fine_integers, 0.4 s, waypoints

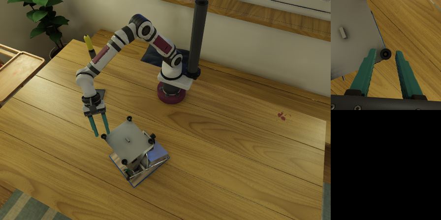R 479 -112 232, 35 28 -89, 64 -77 1, 36. Camera 768 315 1054, -51 -23 -83, -41 91 -1
47912,-11214,23241,-27410,-9995,-6624,3583

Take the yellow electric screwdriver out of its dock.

44451,-14270,27208,-27687,-8089,-6772,3583
